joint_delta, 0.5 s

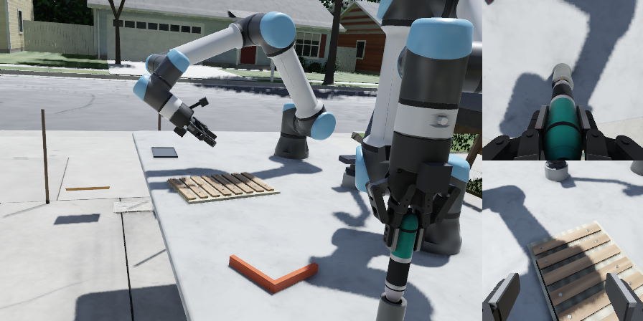R joints 11 36 76 61 69 16, 506 -107 142, -79 21 -57, 26 97 0, 85. L joints -56 1 112 112 91 24, 430 735 198, -1 0 -100, -98 18 1, 30. Camera 846 1185 443, -31 -91 -26, -95 31 7

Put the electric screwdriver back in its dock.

L501504509515501501471
